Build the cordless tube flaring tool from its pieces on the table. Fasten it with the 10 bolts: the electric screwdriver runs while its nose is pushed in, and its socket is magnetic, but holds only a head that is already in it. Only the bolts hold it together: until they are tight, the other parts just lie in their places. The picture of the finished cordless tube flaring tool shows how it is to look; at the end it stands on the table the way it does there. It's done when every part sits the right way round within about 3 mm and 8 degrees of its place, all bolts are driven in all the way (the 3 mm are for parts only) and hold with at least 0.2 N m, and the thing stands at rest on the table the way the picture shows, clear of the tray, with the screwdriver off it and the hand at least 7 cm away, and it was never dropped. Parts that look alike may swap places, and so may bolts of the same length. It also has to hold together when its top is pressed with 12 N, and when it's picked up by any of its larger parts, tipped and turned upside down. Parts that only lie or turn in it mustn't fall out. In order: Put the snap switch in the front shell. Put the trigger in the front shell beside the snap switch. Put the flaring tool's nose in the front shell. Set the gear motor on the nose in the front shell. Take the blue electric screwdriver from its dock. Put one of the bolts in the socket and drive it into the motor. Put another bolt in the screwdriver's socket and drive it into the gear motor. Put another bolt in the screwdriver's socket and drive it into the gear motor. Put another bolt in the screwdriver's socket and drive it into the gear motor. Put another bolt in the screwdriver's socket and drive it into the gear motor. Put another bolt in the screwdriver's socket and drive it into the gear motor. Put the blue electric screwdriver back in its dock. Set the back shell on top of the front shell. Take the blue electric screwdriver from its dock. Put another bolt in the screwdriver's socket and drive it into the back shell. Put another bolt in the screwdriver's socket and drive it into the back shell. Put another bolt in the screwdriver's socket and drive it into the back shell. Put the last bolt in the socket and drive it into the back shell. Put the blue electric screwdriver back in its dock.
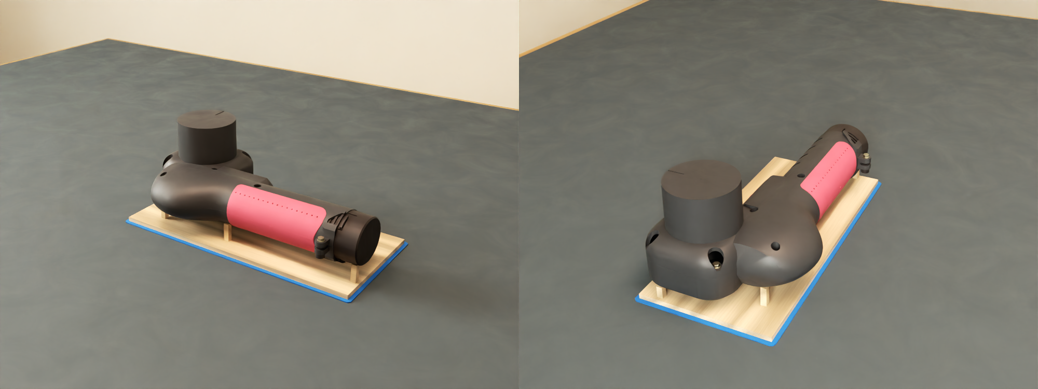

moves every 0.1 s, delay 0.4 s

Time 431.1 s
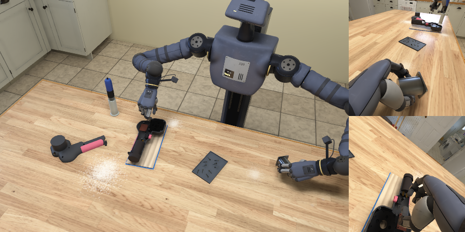C544 R473721471501599488468489406014t517526606i517568608m506543574r490541566l479539560e452711567 L617742418481579559596502528037t512480624i524427625m507429625r490457556l478458551e693695461

R487486505496499504500 L453490521487515500500
R490487504496500503500e500496509 L454490522487515501500i498519495e471504478
R493491504497500502500 L455492522487516502500
R495493503497500502500 L456493521487516503500t504467489
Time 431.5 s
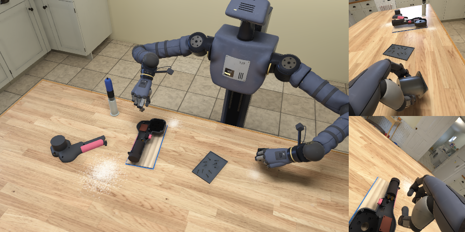C544 R464711474493597477470476408014t517526606i517568608m506543574r490541566l479539560e451703579 L594739429498591541600502501037t514480624i524427626m506429625r490457556l478458551e683698452

R496496502 L456492521487515504500m500514495
R499499501 L456492522487515505500e463501483
L455492523487515505500
L454493523488515506500
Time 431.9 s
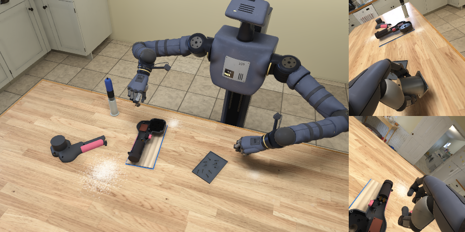C544 R461707475490596472471471409014t517526606i517568608m506543574r490541566l479539560e451701581 L576737436503597524598502480037t516480624i524426626m506429625r490457556l478458551e673700445

L455494523488515507500
L457494523488515507500
L458493522489516508500e460499495
L457494522490516509500
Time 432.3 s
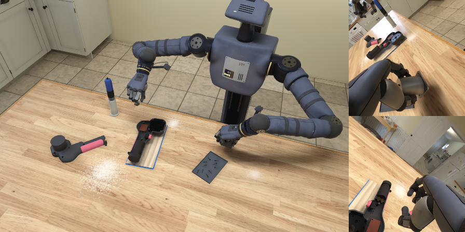C544 R460707475489595472471470409014t517526606i517568608m506543574r490541566l479539560e451701582 L556734445500600504590502457037t516480624i524426626m506429625r490457556l478458551e656701437

L457494522490515510500t503467489
L457493522491515510500
R500499501 L459492520491515511500
L460492519492515511500t502467489e466500505
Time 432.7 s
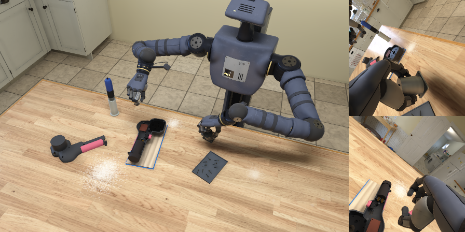C544 R460707475489595472471470409014t517526606i517568608m506543574r490541566l479539560e451700583 L533733455486598486576502434037t516480624i524426626m506429625r490457556l478458551e633702434

L461492519493516511500
L461492520493516512500
L460493521494515513500
L458494522494515513500
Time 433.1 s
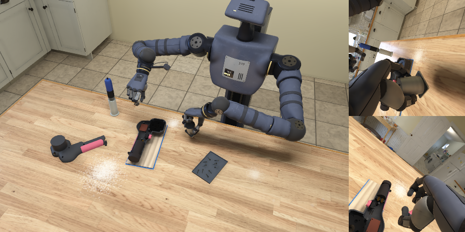C544 R460707476489595472471470409014t517526606i517568608m506543574r490541566l479539560e451700583 L513730463467592479558502419037t517480624i524426626m506430625r490457556l478458551e616703435

L459495521495515513500
L461494519495514512500e469504516
L468498515496512510500
L477505511497508507500
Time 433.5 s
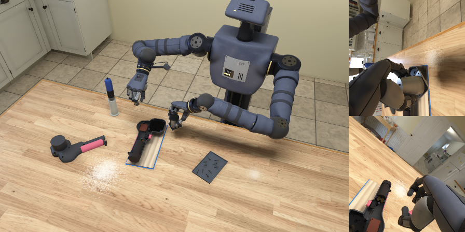C544 R460707476489595472471470409014t517526606i517568608m506543574r490541566l479539560e451700583 L494728472446582480537502407036t517480624i524426626m506430625r490457556l478458551e601706440

L487511507499504504500
L495510503499502502500t501468489
L500506501
hold
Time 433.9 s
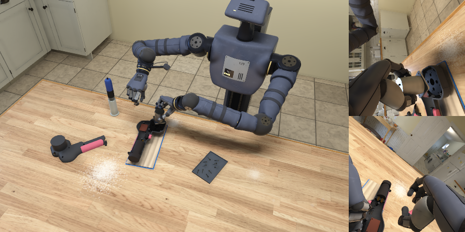C544 R460707476489595472471470409014t517526606i517568608m506543574r490541566l479539560e451700583 L480727479433573486520500402036t517479624i524426626m506430625r490457556l478458551e591708446

hold
hold
hold
hold
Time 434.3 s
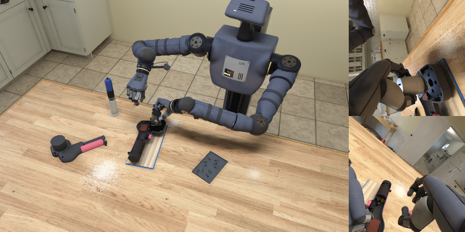C544 R460707476489595471471470409014t517526606i517568608m506543574r490541566l479539560e451700583 L477732480431571487518499402036t517479624i524426626m506430625r490457556l478458551e588711449

hold
Lt500468489
hold
hold
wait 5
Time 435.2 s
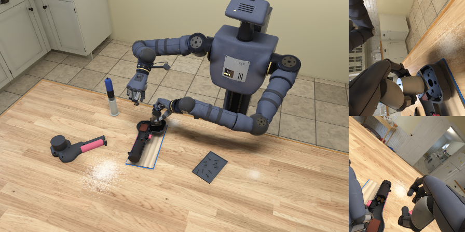C544 R460707476489595472471470409014t517526606i517568608m506543574r490541566l479539560e451700583 L477732480431571487518499402036t516479624i524426626m506430625r490457556l478458551e588711449

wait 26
Lt500468490
Li498519495
hold
hold
hold
hold
hold
hold
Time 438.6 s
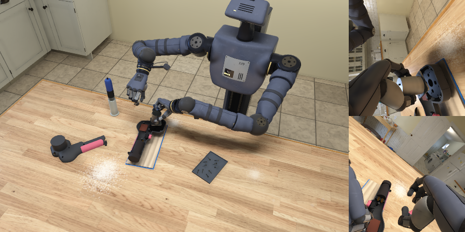C544 R460707476489595472471470409014t517526606i517568608m506543574r490541566l479539560e451700583 L477732480431571487518499402036t515479624i525427626m506430625r490457556l478458551e588711449

L501500500501500499500e500496499
L501502499501500497500t502468490
L501504498501500495500e496491498
L501504498502500494500e495489498
L501503498502500494500e495489500
L501502499501500495500e495489500
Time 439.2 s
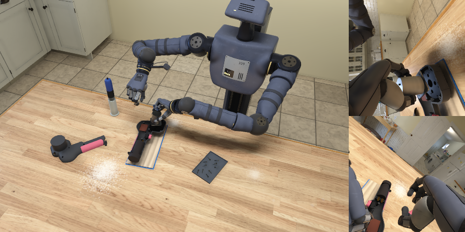C544 R460707476489595471471470409014t517526606i517568608m506543574r490541566l479539560e452700583 L477733480432572488518500402036t515479624i525427626m506430625r490457556l478458551e588710448

L502501500500500496500
L501499500
hold
hold
